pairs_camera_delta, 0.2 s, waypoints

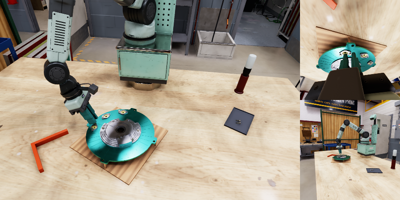R -221 72 735, 34 74 58, 4 -62 78, 12. Camera 600, 3 -78 -62

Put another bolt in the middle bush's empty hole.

position x=+38 y=-12 z=-12 rotation rx=+2.1 ry=+0.0 rz=+1.7 grip=+28
